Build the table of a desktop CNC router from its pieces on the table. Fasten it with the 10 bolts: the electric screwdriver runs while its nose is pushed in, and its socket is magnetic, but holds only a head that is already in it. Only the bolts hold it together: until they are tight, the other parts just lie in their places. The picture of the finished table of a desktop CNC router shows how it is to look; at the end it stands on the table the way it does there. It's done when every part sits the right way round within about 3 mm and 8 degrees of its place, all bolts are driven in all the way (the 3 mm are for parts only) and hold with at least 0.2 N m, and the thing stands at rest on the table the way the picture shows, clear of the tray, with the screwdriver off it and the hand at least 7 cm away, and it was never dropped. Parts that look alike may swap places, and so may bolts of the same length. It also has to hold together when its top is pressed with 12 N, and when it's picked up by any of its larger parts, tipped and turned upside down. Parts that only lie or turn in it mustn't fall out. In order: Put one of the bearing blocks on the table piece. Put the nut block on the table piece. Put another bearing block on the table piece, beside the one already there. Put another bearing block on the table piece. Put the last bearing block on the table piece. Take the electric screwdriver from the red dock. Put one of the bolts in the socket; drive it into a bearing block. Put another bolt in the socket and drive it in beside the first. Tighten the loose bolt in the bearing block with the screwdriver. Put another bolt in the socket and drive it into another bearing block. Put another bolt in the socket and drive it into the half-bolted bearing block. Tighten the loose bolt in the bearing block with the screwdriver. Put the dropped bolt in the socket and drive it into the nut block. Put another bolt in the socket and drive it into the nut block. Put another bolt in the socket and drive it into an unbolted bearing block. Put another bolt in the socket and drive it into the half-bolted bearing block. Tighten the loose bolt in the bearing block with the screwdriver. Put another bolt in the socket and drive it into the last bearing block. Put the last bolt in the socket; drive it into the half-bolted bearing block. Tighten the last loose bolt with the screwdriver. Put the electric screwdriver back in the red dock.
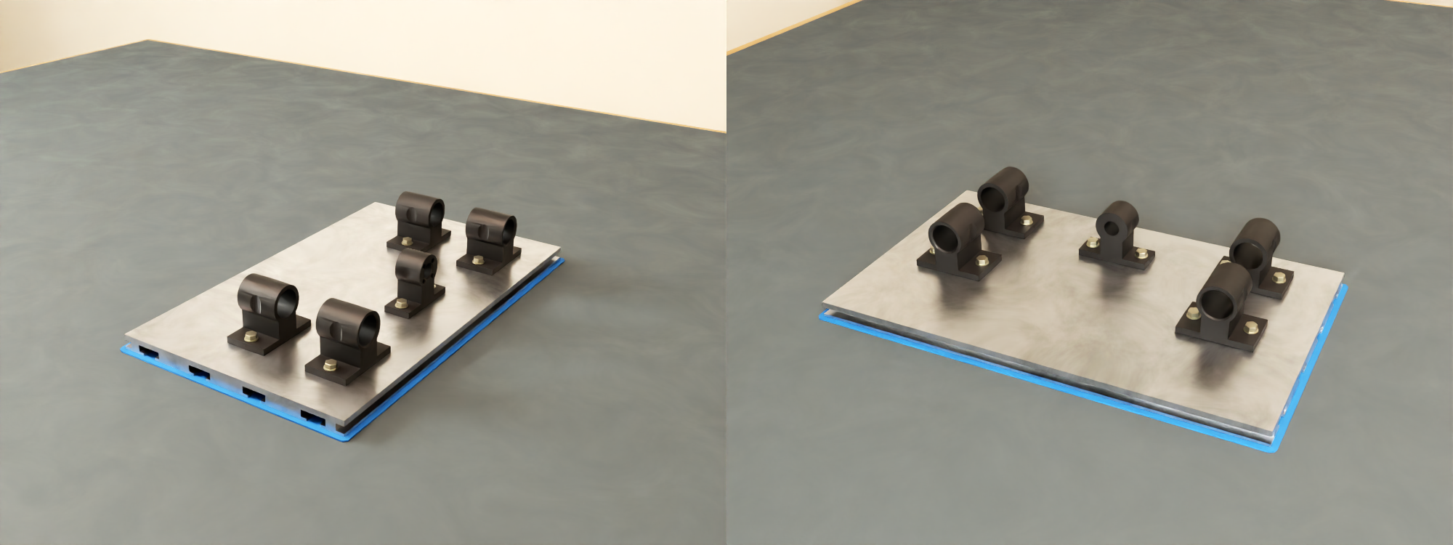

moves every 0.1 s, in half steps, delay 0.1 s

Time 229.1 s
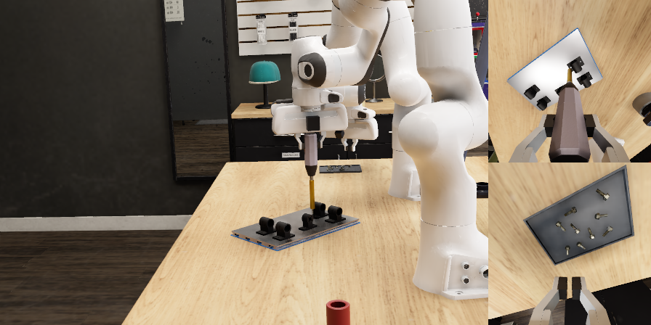C513 R589640883499600499413500550005e592499814 L542601724500600500599500513033e589493631

R502538500
hold
R498504500
hold
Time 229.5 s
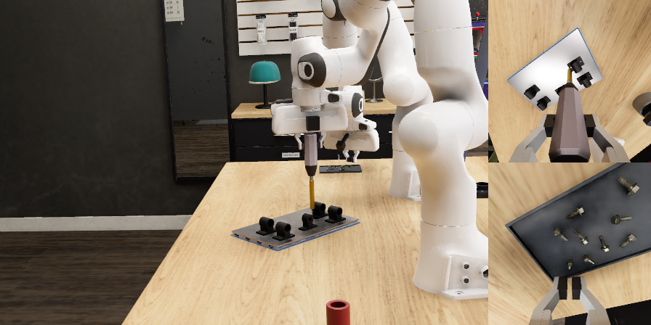C513 R590648883500600499413500550005e587505821 L542601724500600500599500513033e589493631

hold
hold
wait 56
R500504500 L502502502
R502510500500502500500 L507506503
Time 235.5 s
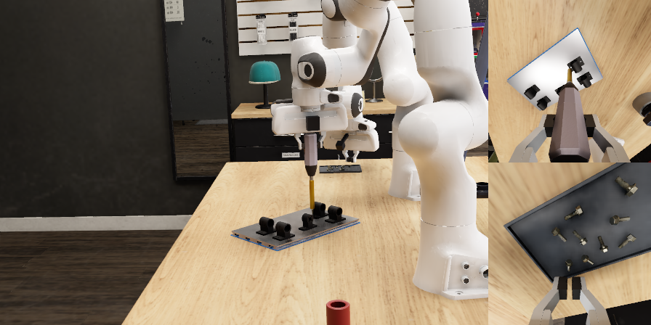C513 R590648883500600499413500550005e587505821 L542601724500600500599500513033e589493631

R502512500 L507506503
R500510500 L505504503
R500506500
R500504498 L500500500
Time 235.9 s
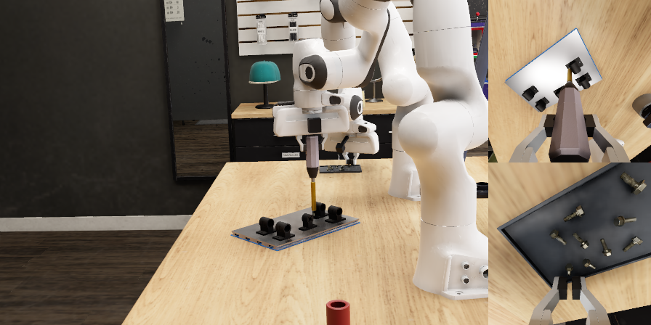C513 R590651883500600499414500550005e586506822 L543603725500600500599500513033e588493632

R497502496
R497502494 L498500500
R499500492 L500500500
R500500488 L500500500
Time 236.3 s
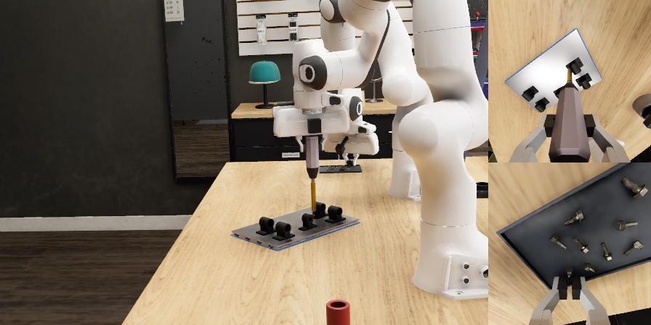C513 R590651882500600499414500550005e586506822 L543603725500600500599500513033e588493632

R500500488
R500500488 L500500500
R502498489
R502500489 L500502500
